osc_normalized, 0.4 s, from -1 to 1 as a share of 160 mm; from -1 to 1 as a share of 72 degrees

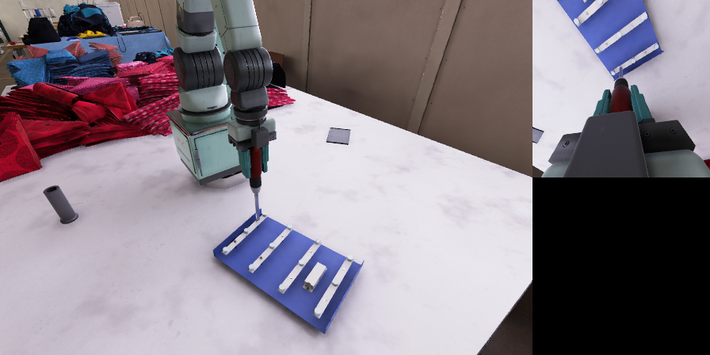R 318 -50 210, 0 0 -100, -5 -100 0, 35. Camera 772 -309 553, -69 44 -58, 56 83 -3

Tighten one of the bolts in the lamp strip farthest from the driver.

[-0.005, -0.007, -0.038, 0.000, 0.000, 0.000, 0.48]
